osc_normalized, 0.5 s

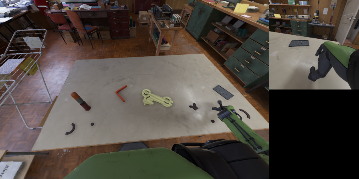R 372 -705 801, 51 -15 -85, -4 -99 15, 29, tips 16 16 107, 16 77 108, 6 43 74, -10 40 66. Base. Head -5 54. Camera 123 -7 1470, 59 -5 -81, -9 -100 0

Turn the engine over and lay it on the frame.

[0.005, 0.045, -0.008, 0.057, 0.072, -0.523, 0.39, 0.000, 0.000, 0.000, 0.000, 0.000, 0.000, 0.000, 0.000, 0.000, 0.000, 0.000, 0.000, 0.000, 0.000, 0.000, 0.000, 0.000]
